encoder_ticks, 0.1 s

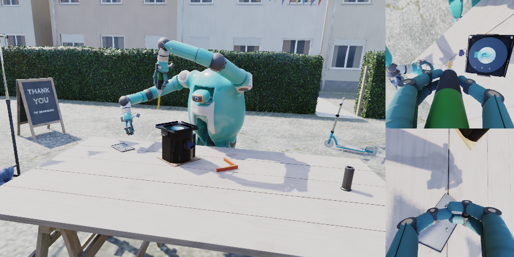R joints 35 60 -28 90 89 -71 -18, 484 -291 86, 17 48 -86, 75 50 43, 0, tips 0 -5 128, 12 5 129, -12 5 129. L joints 114 30 -67 71 115 -95 -29, 435 -71 417, -9 -22 -97, 16 96 -23, 26, tips 0 22 145, 12 -20 146, -12 -22 145. Torso joints 488. Base. Camera 1514 1061 587, -75 -61 -26, -64 77 3
2448,2735,1727,3071,3057,1240,1843,0,0,-5,128,12,5,129,-12,5,129,3344,2389,1287,2855,3359,970,1713,26,0,22,145,12,-20,146,-12,-22,145,488,0,0,2048

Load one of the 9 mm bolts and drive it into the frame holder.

2373,2745,1785,3125,3151,1308,2029,0,0,-4,127,12,5,129,-12,4,129,3346,2389,1287,2855,3359,969,1713,11,0,3,137,12,-7,141,-12,-5,139,488,0,0,2048
